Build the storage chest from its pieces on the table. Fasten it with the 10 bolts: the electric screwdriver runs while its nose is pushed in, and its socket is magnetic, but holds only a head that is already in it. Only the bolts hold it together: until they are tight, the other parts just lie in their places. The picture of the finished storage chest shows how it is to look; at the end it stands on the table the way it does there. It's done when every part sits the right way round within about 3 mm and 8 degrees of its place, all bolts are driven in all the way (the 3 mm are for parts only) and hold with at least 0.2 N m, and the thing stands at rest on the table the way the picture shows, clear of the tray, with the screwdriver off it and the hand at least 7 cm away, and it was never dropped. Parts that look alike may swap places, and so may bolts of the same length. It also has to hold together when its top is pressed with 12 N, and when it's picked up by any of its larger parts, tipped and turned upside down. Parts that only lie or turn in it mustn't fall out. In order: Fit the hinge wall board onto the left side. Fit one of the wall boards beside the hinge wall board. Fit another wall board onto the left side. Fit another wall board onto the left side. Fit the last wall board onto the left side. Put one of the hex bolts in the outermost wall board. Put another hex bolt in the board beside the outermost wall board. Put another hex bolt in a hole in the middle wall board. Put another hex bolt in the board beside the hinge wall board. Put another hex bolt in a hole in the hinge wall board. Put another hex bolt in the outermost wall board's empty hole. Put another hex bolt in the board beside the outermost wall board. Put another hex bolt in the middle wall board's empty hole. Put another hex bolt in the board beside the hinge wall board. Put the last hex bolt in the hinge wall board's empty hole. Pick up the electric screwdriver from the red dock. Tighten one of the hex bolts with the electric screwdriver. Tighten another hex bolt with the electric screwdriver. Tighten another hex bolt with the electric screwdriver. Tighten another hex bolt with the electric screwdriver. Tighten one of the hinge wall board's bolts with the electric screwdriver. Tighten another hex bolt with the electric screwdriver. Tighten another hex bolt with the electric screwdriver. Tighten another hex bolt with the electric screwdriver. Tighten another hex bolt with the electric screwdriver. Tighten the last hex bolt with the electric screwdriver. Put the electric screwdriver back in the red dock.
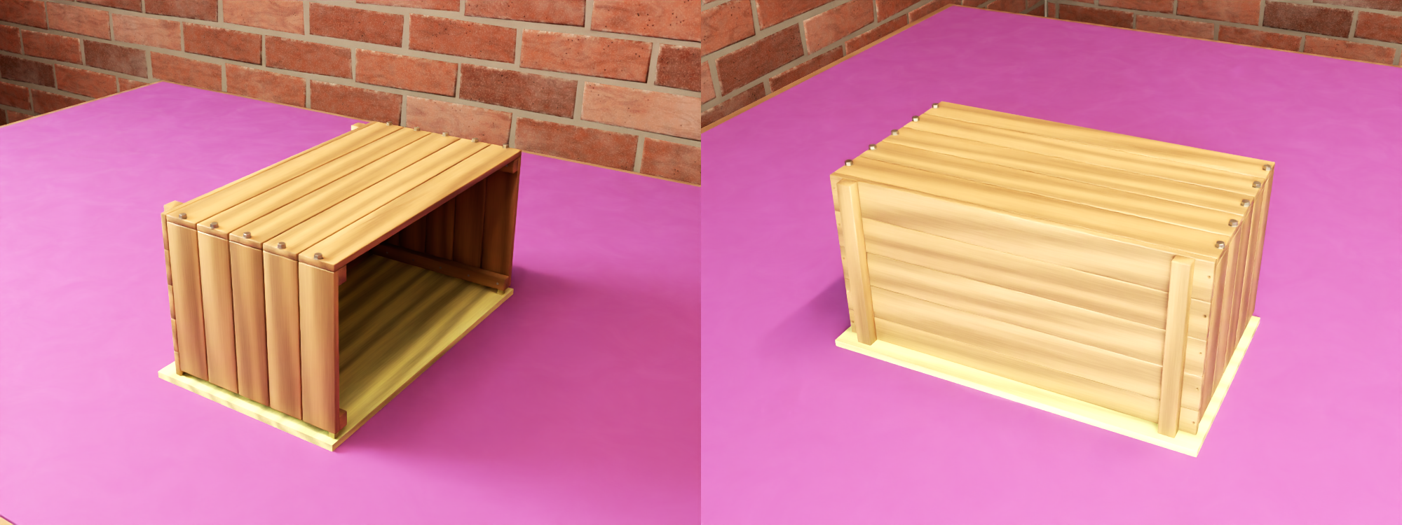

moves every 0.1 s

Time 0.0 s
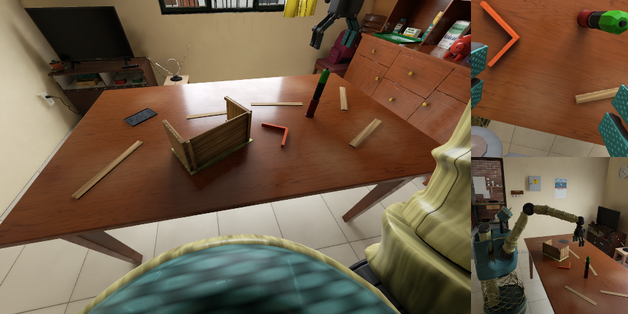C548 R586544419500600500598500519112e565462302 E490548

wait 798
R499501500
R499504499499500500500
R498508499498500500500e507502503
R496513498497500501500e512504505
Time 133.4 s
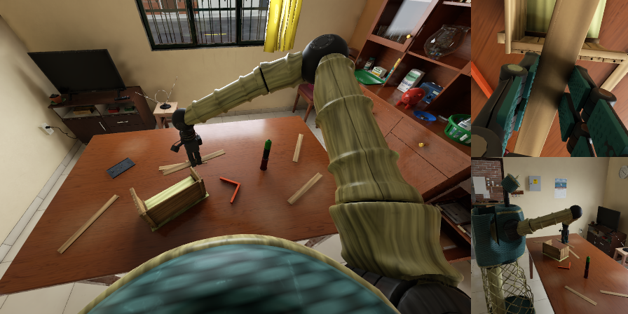C548 R452651376500600500454500589031e559539366 E490548

R466506458500493501500e468502501
R467510457500493500500
R467512458500493500500e463505499
R469514461499494500500
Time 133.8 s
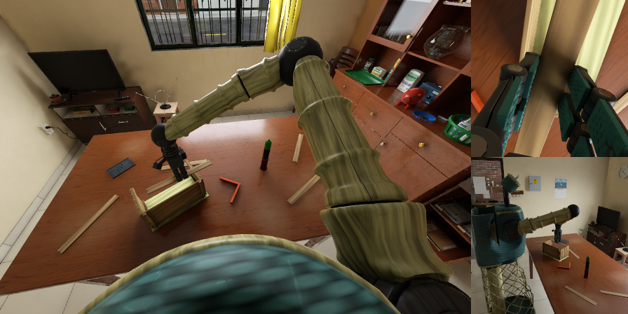C548 R436655355500600500444500583031e543540366 E490548

R473516466499494500500
R478517473500495501500e472511499
R482517479500496501500
R488514486
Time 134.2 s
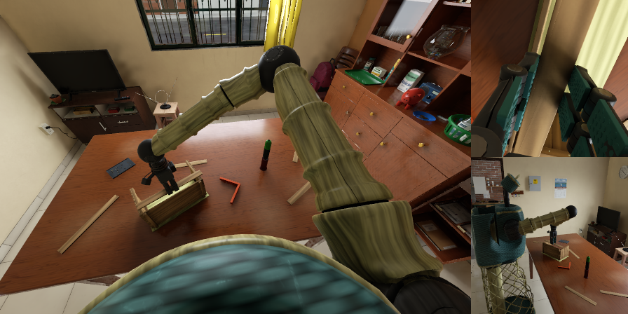C548 R427663344500600500438500579031e530545365 E490548

R494511493500499500500
R498507497
R500504499
hold
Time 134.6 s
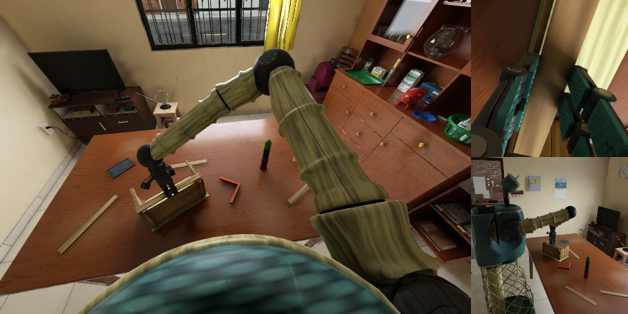C548 R426666343500600500438500578031e527547365 E490548

hold
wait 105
R499501500499500499500
R499502500497500498500e500509502
R499503500495500496500
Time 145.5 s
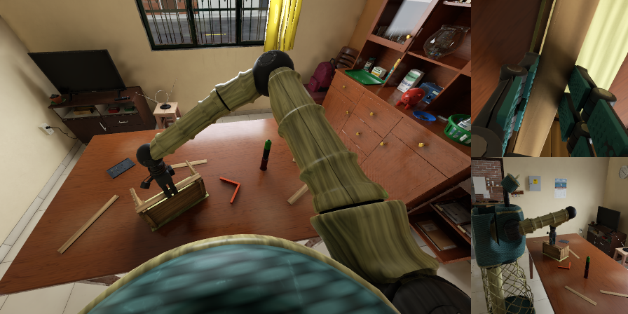C548 R426666343501600499438502578031e527548365 E490548

R499504501493500495500
R499504501494500495500
R499503500496500497500
R500502499
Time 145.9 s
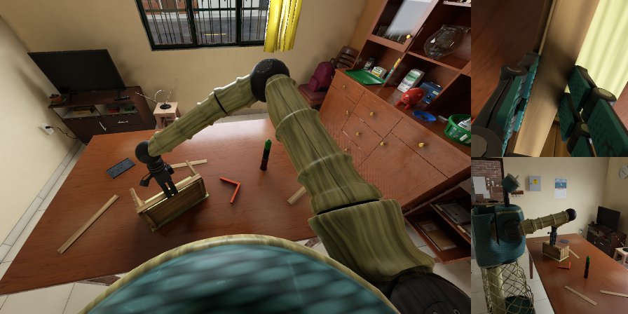C548 R425668344508599490438512578031e525553365 E490548

hold
R501501500
hold
hold
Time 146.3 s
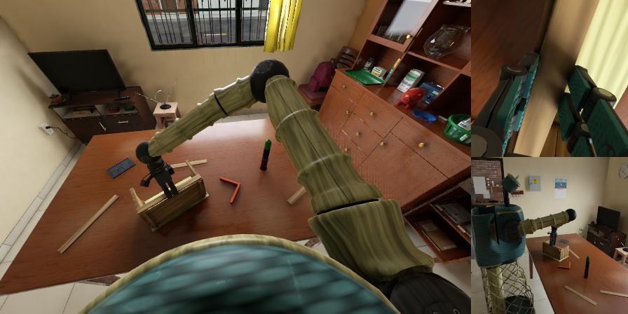C548 R426668344508599489438513578031e525553366 E490548

hold
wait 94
R499500499500500500515
R499500499500500500512
R500500500
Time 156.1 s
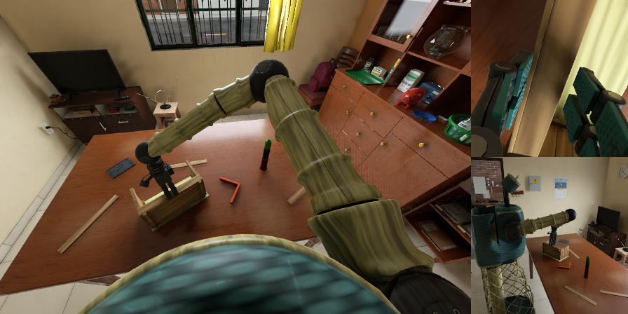C548 R425668343508599490438513578043e525553366 E490548

hold
hold
hold
hold
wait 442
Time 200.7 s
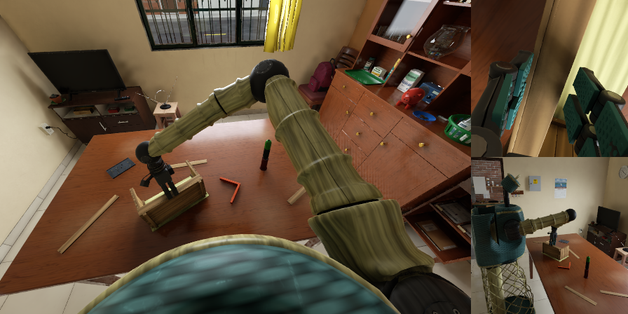C548 R426668344508599489438513578043e525553366 E490548

R500498500
R500494500
R499490503
R499486508501502500500e504495500
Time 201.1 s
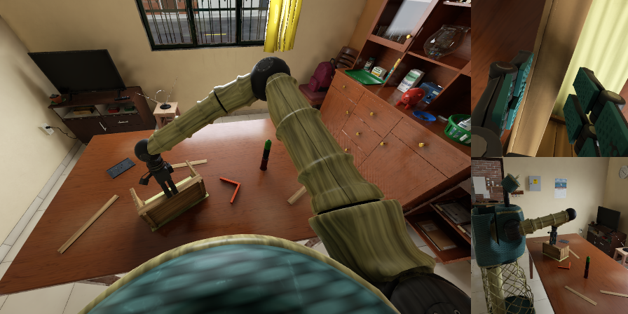C548 R425666344508599490438513578043e525551365 E490548

R498485516501504500529
R497486527501505500500
R496490537502505500500e504499501
R494495545502506501500
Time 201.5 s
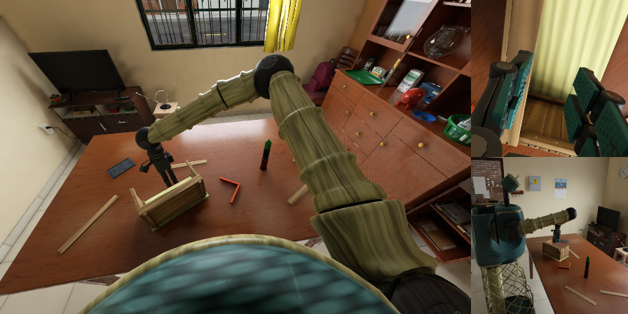C548 R424660358507599491444511582046e528550366 E490548

R493498549502507501500e500508501
R494499551502507501500
R495500550502507501500e497510501
R494501549503506501500
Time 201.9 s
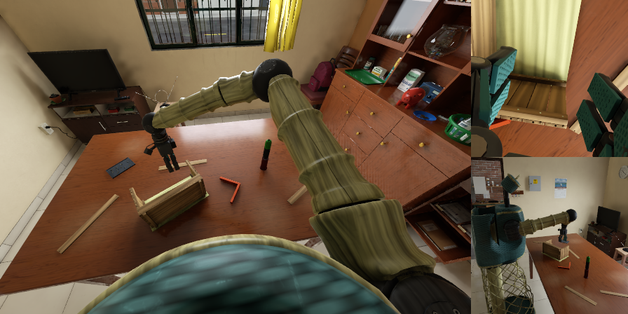C548 R421659377505600492452509587072e527553366 E490548

R492504548503506501500e490514501
R490503551503507501500
R491505551503507501500e485517499
R493508548503507501500
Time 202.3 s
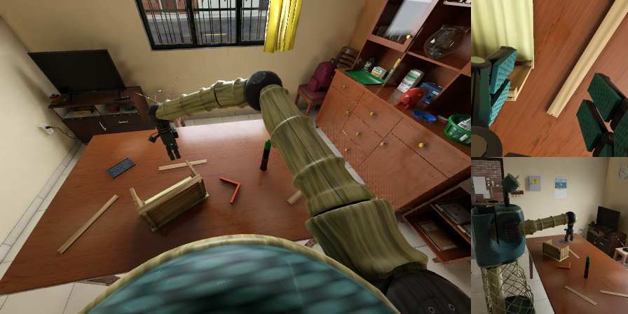C548 R417661401503600495462506592072e522560366 E490548

R494515542503507501500
R494523535503507502500e485526498
R494532526503506502500
R496537518503506501500
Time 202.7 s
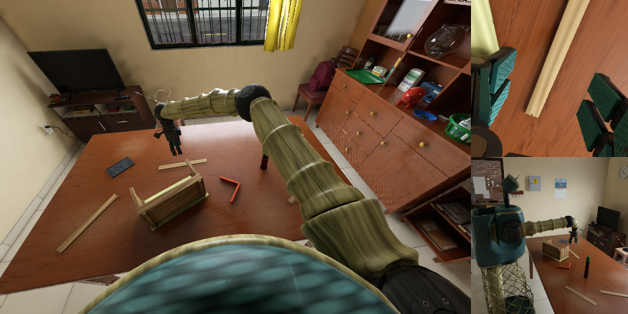C548 R415669414501600497470503595072e515570365 E490548

R497536509503505501500
R498534502502504501500e495523499
R499527499502503501500
R500520499
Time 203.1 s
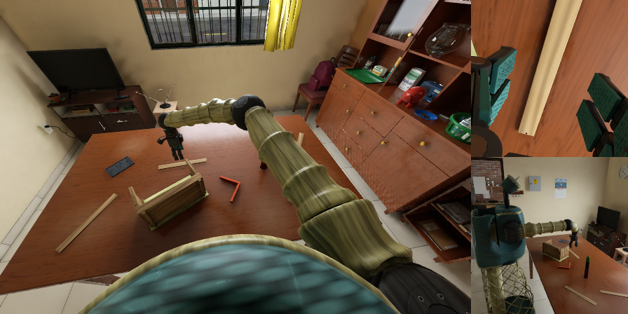C548 R414683416500600500477500597072e512578364 E490548

R500512500
R500507499500500500500
R500503499
hold
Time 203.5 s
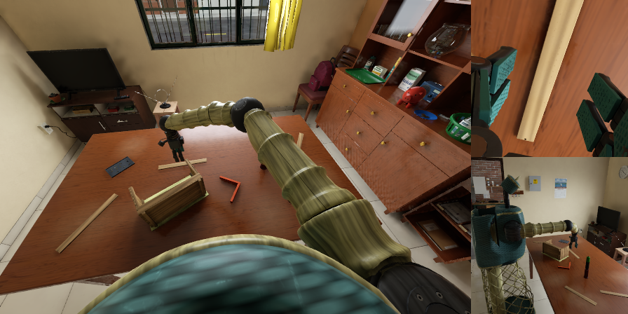C548 R415685416500600500477500597072e511580364 E490548

hold
R500500500
hold
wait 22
R500500500500500500471
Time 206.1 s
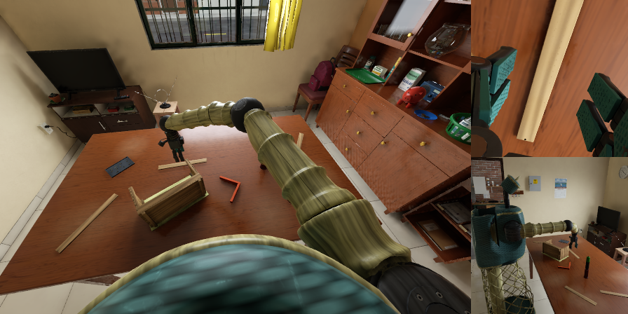C548 R415686417500600500477500597072e511580364 E490548

R499504500
R499510499
R499518499
R499524500
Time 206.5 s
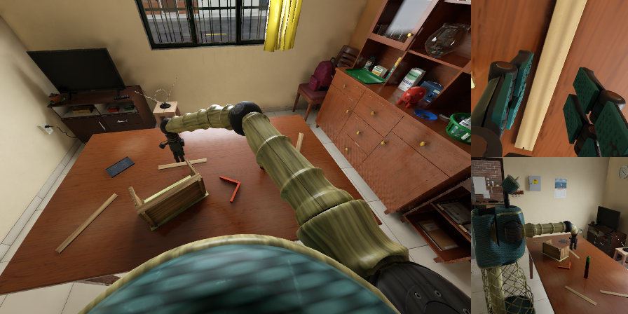C548 R414691416500600500477500597043e510583363 E490548

R500526500
R501525500
R500522499e498517497
R500517499501501500500
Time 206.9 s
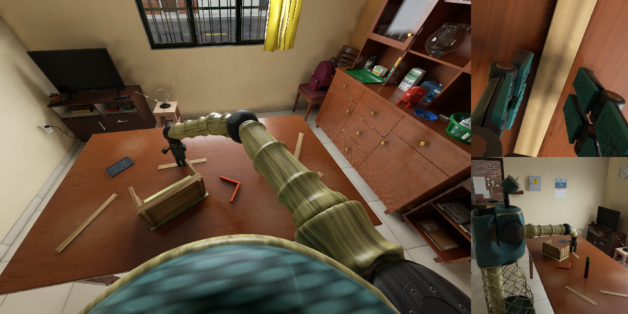C548 R414701416500600500477500597043e508590362 E490548

R501513499
R500508500
R500505500
R500504500
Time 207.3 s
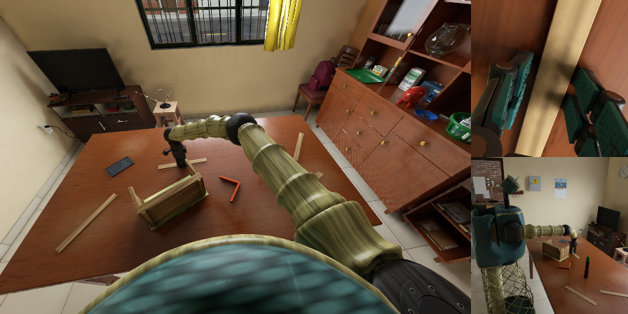C548 R414704417500600500478500598044e507593361 E490548

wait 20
R500504500
hold
hold
hold
R500501500
R500499500500500500490
R501499500500500500490
R501499500500500500487
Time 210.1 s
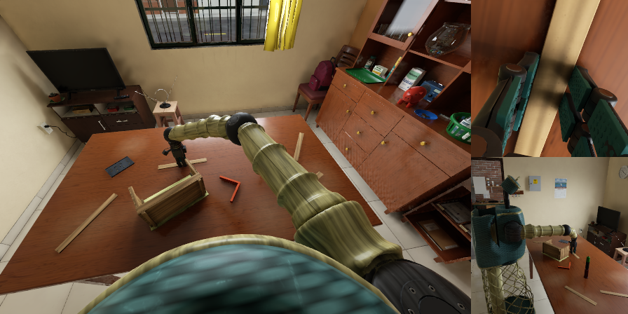C548 R414703416500600500478500598034e507592361 E490548

hold
hold
hold
R500499500500500500496
hold
R500500500
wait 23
R500499500
